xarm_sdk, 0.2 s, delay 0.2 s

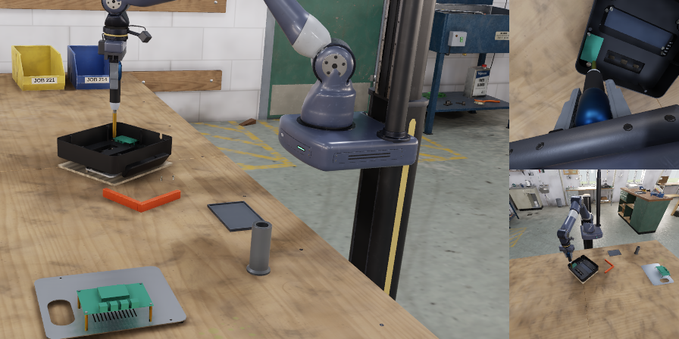R 592 -246 204, 1 -1 -100, 33 94 0, 35. Base. Camera 1029 1664 664, -39 -86 -33, -92 39 8
arm.set_servo_cartesian([592.3, -246.4, 203.6, -179.8, 0.6, 160.7])
arm.set_gripper_position(267)
base.move(0.0, 0.0, 0.0)

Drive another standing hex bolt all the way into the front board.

arm.set_servo_cartesian([592.1, -246.2, 200.8, -179.9, 0.5, 160.7])
arm.set_gripper_position(0)
